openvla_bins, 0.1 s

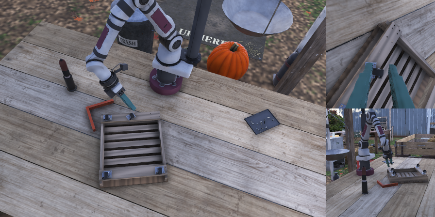R -136 -11 1029, 45 62 65, 57 36 -74, 26. Camera 986, 7 -56 -83

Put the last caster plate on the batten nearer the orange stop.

128 128 127 125 105 114 74
